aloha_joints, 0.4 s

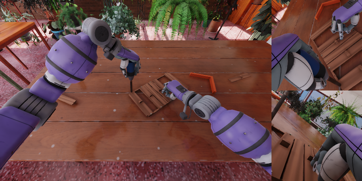R joints 42 47 -32 109 32 -21 15, 552 -152 26, 47 27 -84, 73 42 54, 0, tips 21 44 81, 18 47 124, 6 44 75, -10 40 66. L joints 86 22 -41 93 62 -86 -12, 562 26 147, -1 3 -100, -49 87 3, 27, tips 16 -27 124, 22 -69 125, 4 -68 124, -12 -65 121. Torso joints 363. Base. Head 0 50. Camera 183 0 478, 64 0 -77, 0 -100 0
[1.507, 0.383, -0.724, 1.631, 1.079, -1.498, -0.202, 0.28, 0.016, -0.027, 0.124, 0.022, -0.069, 0.125, 0.004, -0.068, 0.124, -0.012, -0.065, 0.121, 0.733, 0.820, -0.553, 1.900, 0.552, -0.373, 0.253, 0.00, 0.021, 0.044, 0.081, 0.018, 0.047, 0.124, 0.006, 0.044, 0.075, -0.010, 0.040, 0.066, 0.363, 0.000, 0.000, 0.000, 0.003, 0.873]

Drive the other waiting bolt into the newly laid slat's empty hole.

[1.511, 0.382, -0.723, 1.631, 1.080, -1.500, -0.201, 0.13, 0.019, -0.056, 0.113, 0.020, -0.051, 0.120, 0.005, -0.060, 0.120, -0.012, -0.065, 0.121, 0.732, 0.820, -0.552, 1.900, 0.552, -0.373, 0.253, 0.00, 0.021, 0.045, 0.081, 0.017, 0.048, 0.125, 0.006, 0.044, 0.075, -0.010, 0.040, 0.066, 0.364, 0.000, 0.000, 0.000, 0.002, 0.873]
